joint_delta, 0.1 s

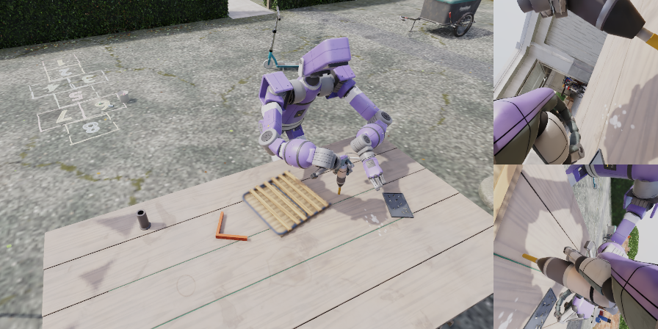R joints 105 34 -48 64 114 -89 -138, 633 -118 187, 53 59 -61, -80 58 -15, 0, tips 69 93 79, 21 48 93, 5 42 78, -13 45 54. L joints 96 22 -71 94 7 -65 35, 679 8 98, 56 23 -79, -75 54 -37, 0, tips 18 -41 106, 20 -53 108, 7 -44 68, -10 -42 60. Torso joints 313. Base. Camera 1320 -912 1063, -70 31 -64, 42 91 -1

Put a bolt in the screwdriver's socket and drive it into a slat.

R482500500506493509493500t495502501i500497494m500500493r500501497 L494558466564492609432500t500498500i500502498m500500500r500500499
